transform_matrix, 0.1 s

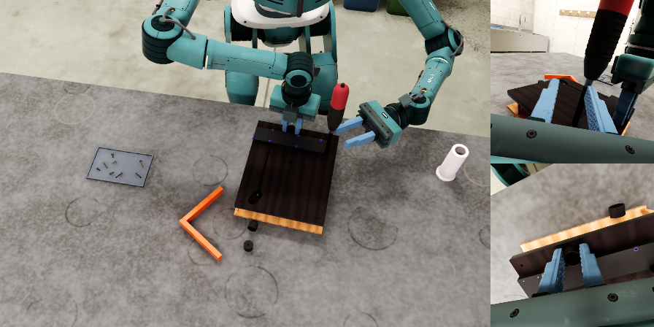R 418 -46 825, 0 1 -100, 41 91 1, 21. L 503 60 893, 35 -94 7, -93 -35 -6, 36. Base. Camera 1154 -239 1830, -54 6 -84, 10 100 0
right matrix: -0.911 0.413 0.002 0.418 0.413 0.911 0.005 -0.046 0.000 0.006 -1.000 0.825; gripper: 0.021
left matrix: -0.078 -0.935 0.347 0.503 0.044 -0.351 -0.936 0.060 0.996 -0.058 0.068 0.893; gripper: 0.036
base: 0.000 0.000 0.000

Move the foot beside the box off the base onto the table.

right matrix: -0.911 0.413 0.003 0.418 0.413 0.911 0.005 -0.046 0.000 0.006 -1.000 0.825; gripper: 0.009
left matrix: -0.078 -0.935 0.347 0.503 0.042 -0.351 -0.935 0.060 0.996 -0.058 0.067 0.893
